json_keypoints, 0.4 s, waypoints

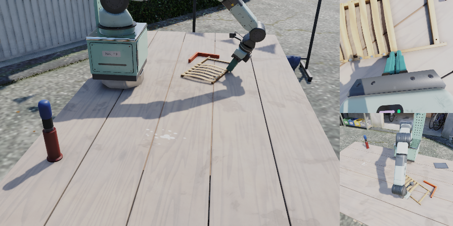R 497 158 24, -45 20 -87, 41 91 0, 6. Camera 402 -1425 634, -11 87 -48, 99 13 0
{"arm": {"points": [550.7, 134.1, 128.2, 491.5, 146.3, 23.7, 502.3, 170.3, 23.7]}}

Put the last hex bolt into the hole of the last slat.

{"arm": {"points": [550.8, 134.1, 128.2, 488.5, 139.5, 23.7, 505.4, 177.1, 23.7]}}
